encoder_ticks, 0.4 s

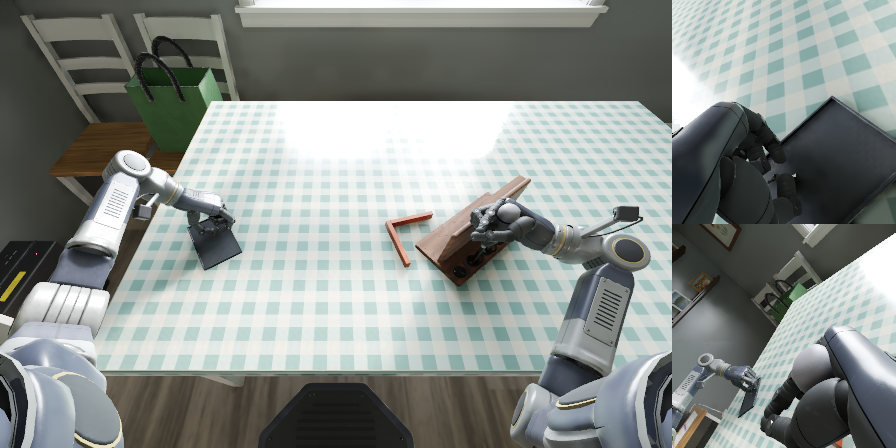R joints 70 25 -34 84 104 -99 11, 418 -252 182, -21 98 -7, 98 21 2, 0, tips 16 21 124, 21 27 114, 6 39 74, -10 38 73, -22 37 72. L joints 46 57 -55 47 82 -92 -78, 526 306 2, -16 -7 -98, -29 96 -2, 3, tips 17 -34 106, 18 -60 108, 6 -44 74, -10 -41 66, -21 -39 59. Torso joints 504. Base. Head 0 53. Camera 108 0 597, 60 0 -80, 0 -100 0
2843,2336,1657,2999,3236,917,2178,0,16,21,124,21,27,114,6,39,74,-10,38,73,-22,37,72,2573,2697,1424,2588,2983,998,1159,3,17,-34,106,18,-60,108,6,-44,74,-10,-41,66,-21,-39,59,504,0,0,2048,2048,2651

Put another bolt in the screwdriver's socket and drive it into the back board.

2843,2338,1657,3001,3233,917,2177,0,24,48,117,24,13,101,7,40,70,-10,40,66,-21,39,60,2597,2682,1421,2630,2976,988,1175,3,17,-34,106,18,-59,108,6,-44,75,-10,-41,66,-21,-38,59,505,0,0,2048,2048,2651
